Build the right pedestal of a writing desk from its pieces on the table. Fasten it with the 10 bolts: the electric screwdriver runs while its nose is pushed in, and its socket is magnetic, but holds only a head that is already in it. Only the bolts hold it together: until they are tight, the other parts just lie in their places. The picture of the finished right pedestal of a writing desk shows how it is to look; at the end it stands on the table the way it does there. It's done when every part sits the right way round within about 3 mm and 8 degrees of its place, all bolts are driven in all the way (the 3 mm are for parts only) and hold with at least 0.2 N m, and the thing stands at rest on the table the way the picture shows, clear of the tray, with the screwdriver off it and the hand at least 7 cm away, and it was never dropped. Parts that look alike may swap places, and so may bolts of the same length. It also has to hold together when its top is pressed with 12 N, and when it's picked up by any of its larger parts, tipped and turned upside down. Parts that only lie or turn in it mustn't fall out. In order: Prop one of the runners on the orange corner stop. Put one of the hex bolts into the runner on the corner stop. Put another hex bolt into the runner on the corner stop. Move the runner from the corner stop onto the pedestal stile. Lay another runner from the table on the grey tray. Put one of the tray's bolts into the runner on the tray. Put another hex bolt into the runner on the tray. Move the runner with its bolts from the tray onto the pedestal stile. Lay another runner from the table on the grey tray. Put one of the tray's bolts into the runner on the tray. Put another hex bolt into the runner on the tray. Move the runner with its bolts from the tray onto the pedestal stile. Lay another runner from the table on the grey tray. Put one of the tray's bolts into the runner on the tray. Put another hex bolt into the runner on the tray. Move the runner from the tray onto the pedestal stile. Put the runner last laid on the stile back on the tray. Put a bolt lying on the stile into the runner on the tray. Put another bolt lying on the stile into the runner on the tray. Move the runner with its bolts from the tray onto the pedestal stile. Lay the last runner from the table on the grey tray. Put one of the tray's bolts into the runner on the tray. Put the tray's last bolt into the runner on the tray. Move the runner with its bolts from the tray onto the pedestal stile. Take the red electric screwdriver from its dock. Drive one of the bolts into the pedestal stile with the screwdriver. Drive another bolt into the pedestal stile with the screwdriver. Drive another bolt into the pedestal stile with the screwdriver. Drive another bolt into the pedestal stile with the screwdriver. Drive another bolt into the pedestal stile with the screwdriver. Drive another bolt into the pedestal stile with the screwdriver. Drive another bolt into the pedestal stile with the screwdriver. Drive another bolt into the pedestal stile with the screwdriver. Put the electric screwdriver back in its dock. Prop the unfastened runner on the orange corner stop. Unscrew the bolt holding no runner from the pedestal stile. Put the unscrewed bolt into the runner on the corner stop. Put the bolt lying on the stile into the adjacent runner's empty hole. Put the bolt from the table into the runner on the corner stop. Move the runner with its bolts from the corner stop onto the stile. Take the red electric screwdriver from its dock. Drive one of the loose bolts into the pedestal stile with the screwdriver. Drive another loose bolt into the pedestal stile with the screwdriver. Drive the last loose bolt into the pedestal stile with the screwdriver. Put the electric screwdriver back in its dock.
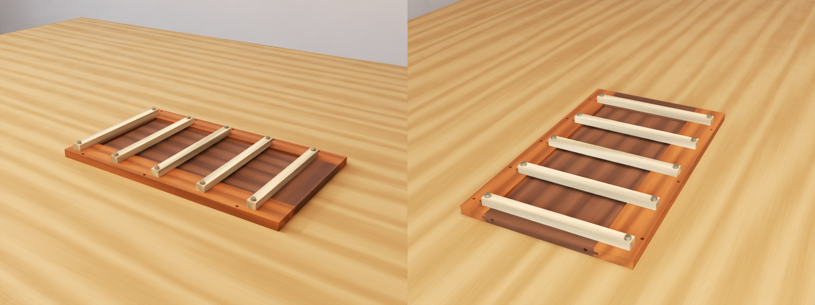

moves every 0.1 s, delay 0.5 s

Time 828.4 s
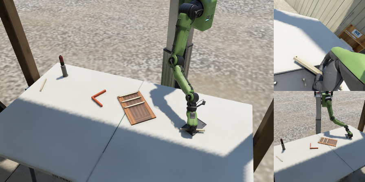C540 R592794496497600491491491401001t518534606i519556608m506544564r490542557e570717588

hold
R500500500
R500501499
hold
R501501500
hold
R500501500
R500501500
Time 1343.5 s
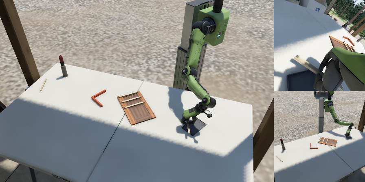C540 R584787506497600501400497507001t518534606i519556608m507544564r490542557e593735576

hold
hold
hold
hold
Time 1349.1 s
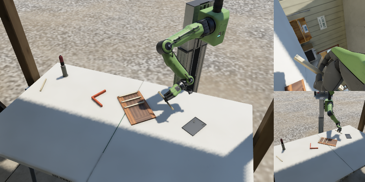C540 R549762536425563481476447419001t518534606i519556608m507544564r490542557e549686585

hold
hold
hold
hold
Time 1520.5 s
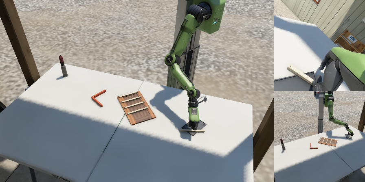C540 R592782494493598483495482402008t518531607i518564608m506543574r490540566e563715589

hold
Rt499501499i500499502
Rt500505494i499495508
Rt501511487i499491515
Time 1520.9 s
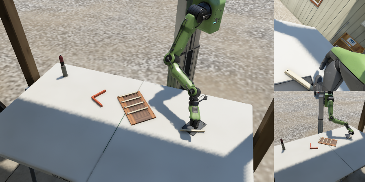C540 R593780493492598481496481402008t518531607i518564608m506543574r490540566e563714589

Rt503511480i500486513
Rt503508483
hold
Rt500501494i500496499
Rt500501496i500496499
Ri501496499
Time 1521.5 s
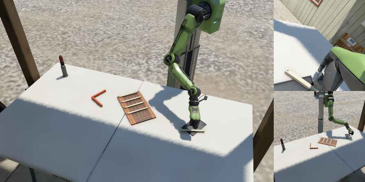C540 R593780493492598481496481402000t519540594i516557624m506543574r490540566e563714589

hold
Ri500500501
R503500502
R508500506501499500500i499502501
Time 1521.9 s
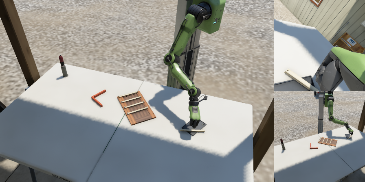C540 R593780493492598481496481402000t521544582i517548624m506543574r490540566e563714589

R515500512502499500500
R522500517503499499500
R528500520504498498500
R533501523505498498500
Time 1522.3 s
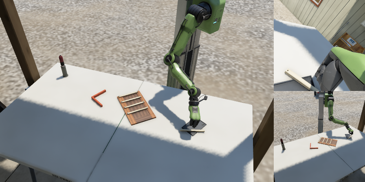C540 R593780494493598481496481402000t521544581i518547624m506543574r490540566e563715589

R533505522506499498500
R529510519506501497500
R520514513506502497500
R509516507504502498500
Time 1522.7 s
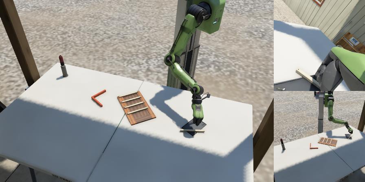C540 R600780499494599485497485401000t521544581i517548625m506543574r490540566e564716591

R503512502503501499500
R501506500501501500500
hold
hold
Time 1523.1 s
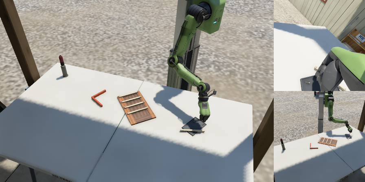C540 R614784509498600494497494400000t521544581i517548625m506543574r490540566e572722596

hold
hold
hold
hold
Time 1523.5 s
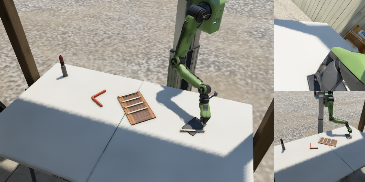C540 R614787509499600497495497400000t521544581i517548625m506543574r490540566e575723596

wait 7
R500500500500500500500
R500503501
R500505501
R500506500500499500500
R501505500
R500505501
R500505500
R499504500500500500500
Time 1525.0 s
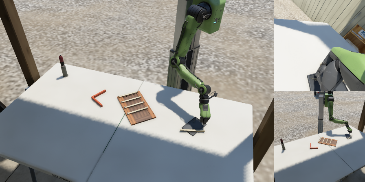C540 R614788510499600497496497400000t521544581i517548625m506543574r490540566e575723596

R497502501
R496500501
R496499501
R496500501500501500500
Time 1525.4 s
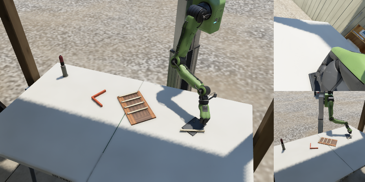C540 R614790510499600497497497400000t521544581i517548625m506543574r490540566e576723596

R496500501
R496500501
R496500501
R497500501500500500500
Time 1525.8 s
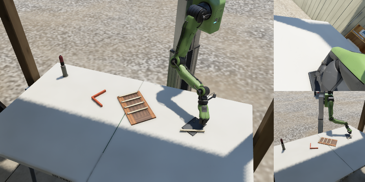C540 R613791510499600497496497400000t521544581i517548625m506543574r490540566e575723596

R497499501
R497499501500501500500
R498497500
R500495500
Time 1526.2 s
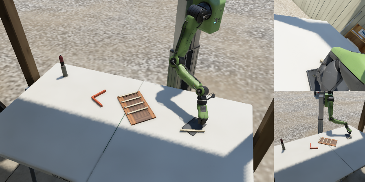C540 R611791510499600497495497400000t521544581i517548625m506543574r490540566e574723597

R501494500
R501495500500500500500
R500494500
R499494500500500500500
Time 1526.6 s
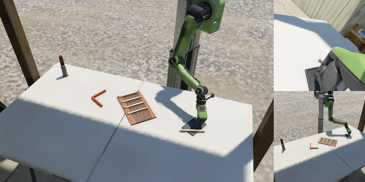C540 R610790511499600497494496400000t521544581i517548625m506543574r490540566e572722597

R499495500500501500500
R500495500
R500494500
R500494500500500500500
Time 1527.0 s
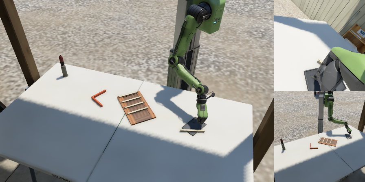C540 R610788511498600496494496400000t521544581i517548625m506543574r490540566e571722597

R500494500500500500500
R499494500
R499494500500501500500
R500494500
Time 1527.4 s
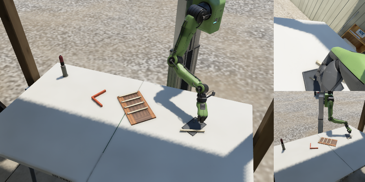C540 R610786511498600496493495400000t521544581i517548625m506543574r490540566e570722597

R500494500
R500494501500500500500
R500495501
R500495500500501500500
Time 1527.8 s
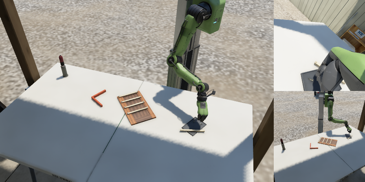C540 R610783511498600495492495400000t521544581i517548625m506543574r490540566e569721597

R500496500
hold
hold
hold
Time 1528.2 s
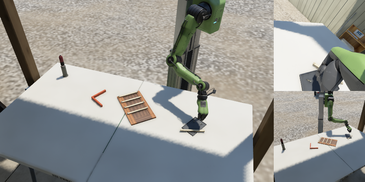C540 R610781511497600495492494401000t521544581i517548625m506543574r490540566e568721597

hold
hold
hold
hold
R500500500
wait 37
R499501501
R494504505500501500500
R488507509501503499500
R483511513501505499500
R480513515502506499500
R482511513501506499500
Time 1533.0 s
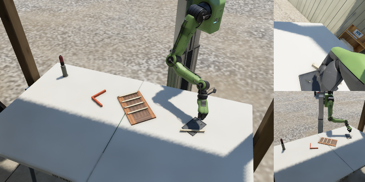C540 R609780511497600495491494401000t521544581i517548625m506543574r490540566e568720597

R487507509501504499500
R493503505
R498501501500501500500
R500500500
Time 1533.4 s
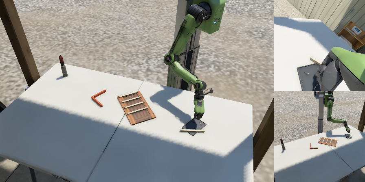C540 R602784516498600497484496401000t521544581i517548625m506543574r490540566e563719600

hold
hold
hold
hold
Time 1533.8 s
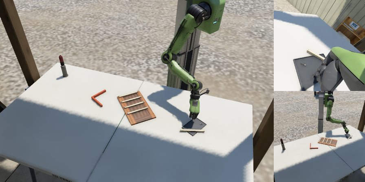C540 R599786518499600497480497402000t521544581i517548625m506543574r490540566e560718602

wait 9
R500501500
R500503500
R501505501500499500500
R500506501
R500506500
R500506500500500500500
R500506500
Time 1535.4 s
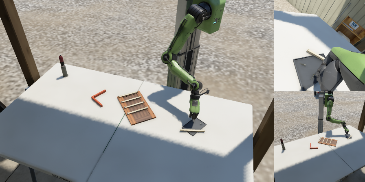C540 R599787518499600498480498402000t521544581i517548625m506543574r490540566e560718602

R500505500500499500500
R500503498
R500501496
R500501496500501500500
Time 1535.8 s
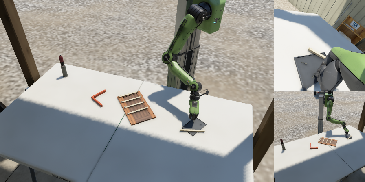C540 R599789519500600498481498402000t521544581i517548625m506543574r490540566e562719602

R500500496
R500500496
R500500496
R499500496
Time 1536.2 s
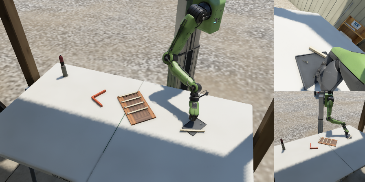C540 R599791518500600498482498402000t521544581i517547624m506543574r490540566e563719601

R499500495500501500500
R499500494
R500500495500500500500
R500500496
